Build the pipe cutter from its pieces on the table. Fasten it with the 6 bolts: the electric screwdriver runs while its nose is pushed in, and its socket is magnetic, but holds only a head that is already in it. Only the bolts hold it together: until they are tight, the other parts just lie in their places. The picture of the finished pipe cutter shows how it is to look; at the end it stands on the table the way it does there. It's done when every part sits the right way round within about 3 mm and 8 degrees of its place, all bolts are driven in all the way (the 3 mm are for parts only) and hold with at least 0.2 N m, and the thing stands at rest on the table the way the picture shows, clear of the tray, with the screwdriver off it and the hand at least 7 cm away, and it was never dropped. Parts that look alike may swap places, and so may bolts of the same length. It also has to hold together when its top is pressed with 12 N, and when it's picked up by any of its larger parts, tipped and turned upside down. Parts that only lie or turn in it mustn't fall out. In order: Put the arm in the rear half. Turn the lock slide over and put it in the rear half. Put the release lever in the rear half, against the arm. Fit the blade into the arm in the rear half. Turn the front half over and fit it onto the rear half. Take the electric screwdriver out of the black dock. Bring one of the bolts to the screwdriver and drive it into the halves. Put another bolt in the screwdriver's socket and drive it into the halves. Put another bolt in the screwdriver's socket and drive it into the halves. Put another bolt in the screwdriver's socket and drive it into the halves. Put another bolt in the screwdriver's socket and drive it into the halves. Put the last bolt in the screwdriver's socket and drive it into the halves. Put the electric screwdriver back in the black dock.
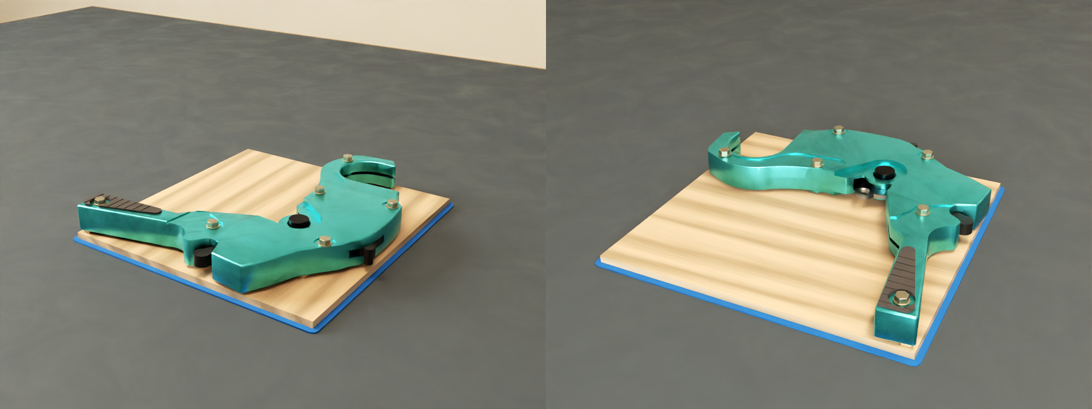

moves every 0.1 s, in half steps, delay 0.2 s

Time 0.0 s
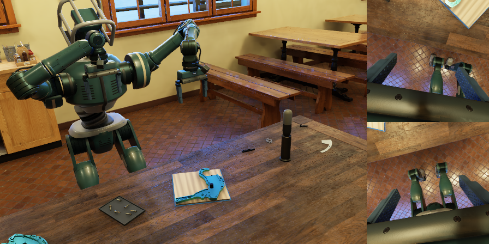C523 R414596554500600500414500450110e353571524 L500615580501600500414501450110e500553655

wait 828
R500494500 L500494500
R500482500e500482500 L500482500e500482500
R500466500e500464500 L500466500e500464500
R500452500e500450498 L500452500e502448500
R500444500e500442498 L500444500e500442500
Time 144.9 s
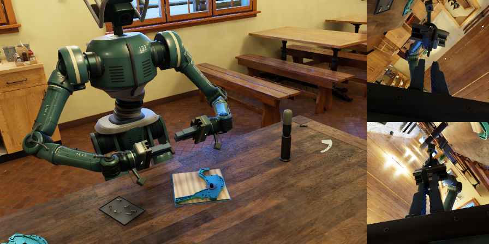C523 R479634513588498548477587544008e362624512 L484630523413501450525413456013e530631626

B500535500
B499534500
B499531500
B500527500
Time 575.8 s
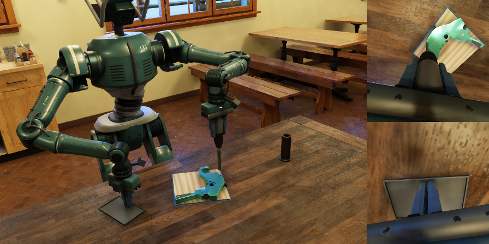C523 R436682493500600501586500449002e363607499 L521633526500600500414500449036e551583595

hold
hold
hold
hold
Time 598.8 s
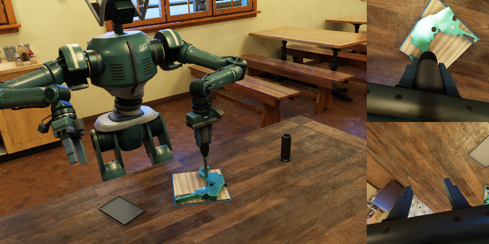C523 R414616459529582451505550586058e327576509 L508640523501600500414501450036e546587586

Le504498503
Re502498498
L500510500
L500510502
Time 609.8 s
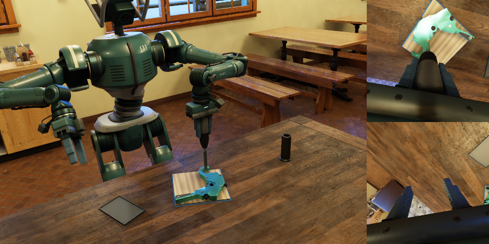C523 R414616459529582451505550586058e327576509 L508630523500600500413501450036e547582587

L562474527500520500500e526478547
L579468535500526498500
L585464540500530500500
L587464540500532500500
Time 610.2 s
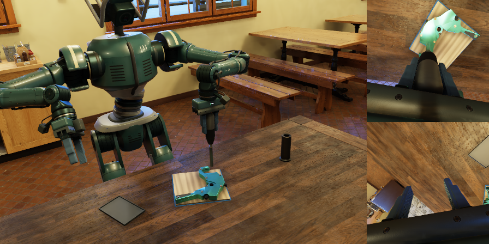C523 R414616459529582451505550586058e327576509 L518626528500600500408500460036e552579596

L589462538500530500500
R500500500 L589464538500530498500
L591466537500530500500
L587470538500528500500e508480549
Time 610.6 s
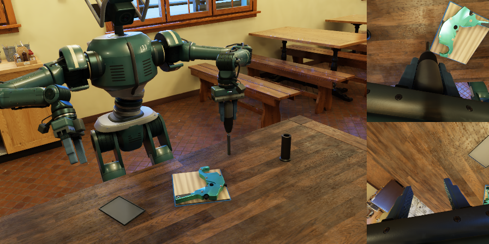C523 R414616459529582451505550586058e327576509 L539618537500600500401500484036e556575609

Re502500498 L581476537500526498500
L575482535500526498500e505488540
L568488532500526500500
L566486526500524500500
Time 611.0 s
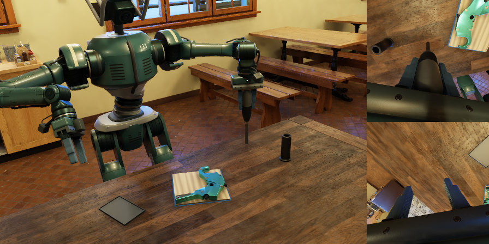C523 R414616459529582451505550586058e327576509 L554614544501600500400501502036e557573619

L565494524500522500500
L565494522500522498500
L565494524500522498500
L566492526500522500500
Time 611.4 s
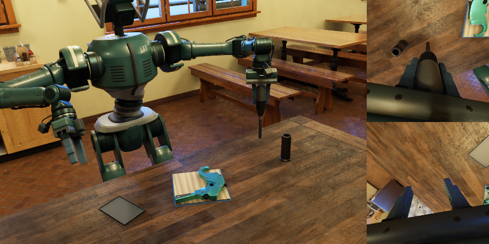C523 R414616459529582451505550586058e327576509 L569612550500600500402500519036e557572623

L566490528500522500500
L564490529500524498500
L564492527500524498500e500488504
Re502502500 L559492525500522500500
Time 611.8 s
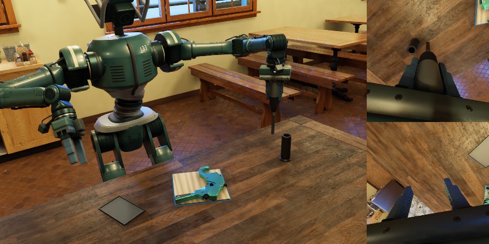C523 R414616459529582451505550586058e327576509 L584611557500600500407500537036e557571625

L547494521500516500500
L532498514500512498500
L515496506500506498500
hold
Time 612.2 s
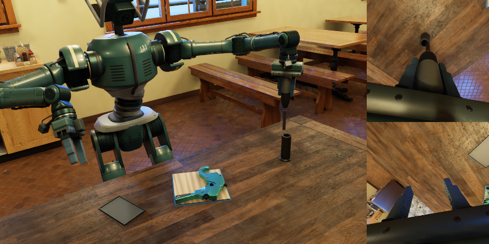C523 R414616459529582451505550586058e327576509 L594610561500600500412500548036e557570625

hold
L500498500
hold
hold
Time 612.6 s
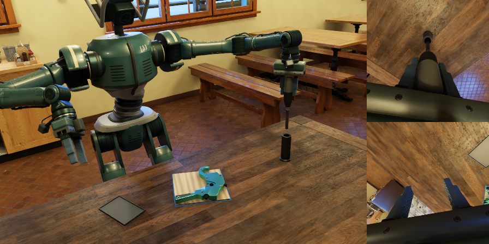C523 R414616459529582451505550586058e327576509 L595610562501600500413500550036e557570625

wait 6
L500506498
L500520496
L500538496
L500552498
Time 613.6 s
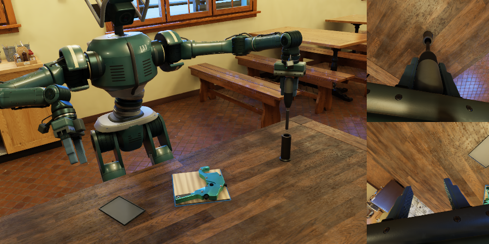C523 R414616459529582451505550586058e327576509 L595612561500600500413500549036e557571625

L500564500
L500574500
L500574500
L500572502e498516500
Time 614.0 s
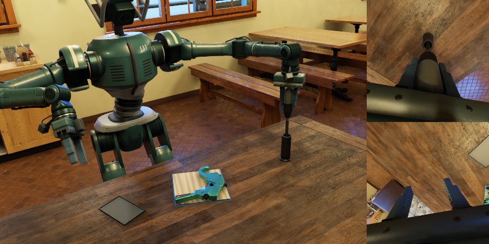C523 R414616459529582451505550586058e327576509 L595628561500600500413500550036e557575625

Re502500500 L500560500
L500546500
L500534500
L502524500
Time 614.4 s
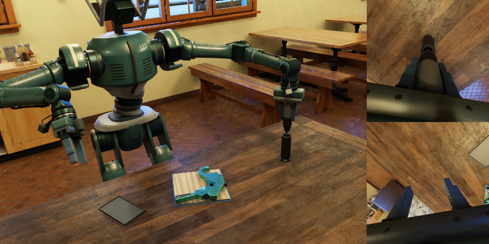C523 R414616459529582451505550586058e327576509 L595640561500600500413500550036e557579625

L500520502
L500518500
L500512500
hold
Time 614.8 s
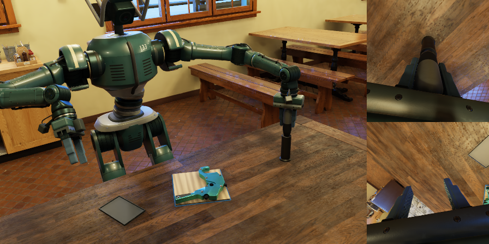C523 R414616459529582451505550586058e327576509 L595644561500600500413500550036e556581625

hold
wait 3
L502504498498500500517
hold
L500504500
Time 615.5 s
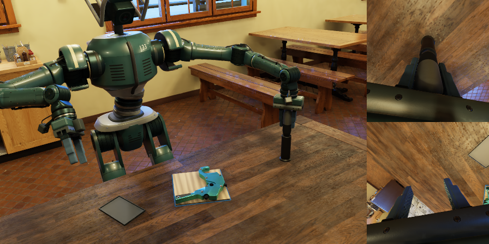C523 R414616459529582451505550586058e327576509 L596645561500600500413500549045e556581624

hold
L500500500500500500504
L500490500
L500472500
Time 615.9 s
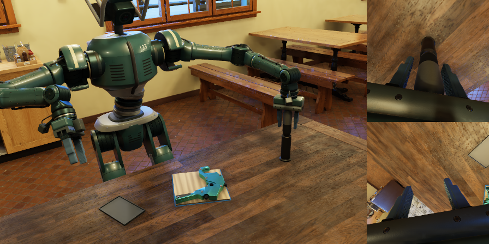C523 R414616459529582451505550586058e327576509 L595645561500600500413500550057e556581624

L500446498e502476504
L500424496
L500410498
L500410502502500500504
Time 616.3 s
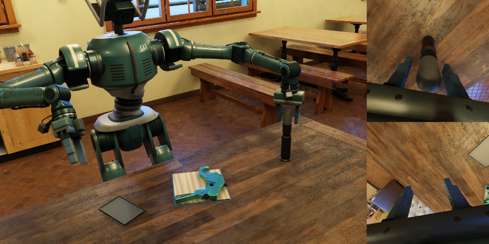C523 R414616459529582451505550586058e327576509 L595633560500600500413500549057e557577625

L500424502
L498446500500500500497
L498470500
L500488500
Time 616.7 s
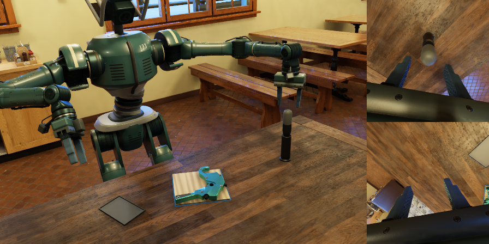C523 R414616459529582451505550586058e327576509 L595619561500600500413500549058e557573625

L500498500
hold
hold
hold
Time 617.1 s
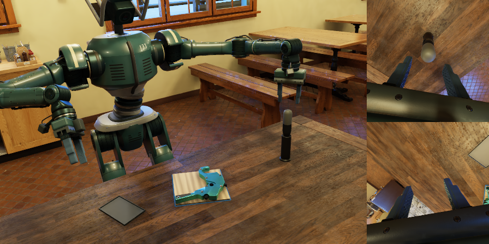C523 R414616459529582451505550586058e327576509 L595618561500600500413500549058e557572625

hold
hold
hold
hold
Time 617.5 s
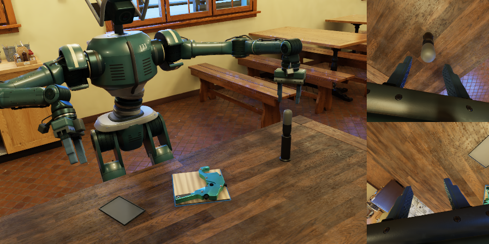C523 R414616459529582451505550586058e327576509 L595618561500600500413500549058e557572625

hold
hold
hold
hold
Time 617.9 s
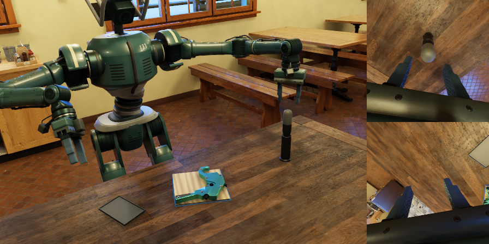C523 R414616459529582451505550586058e327576509 L595618561500600500413500549058e557572625

done
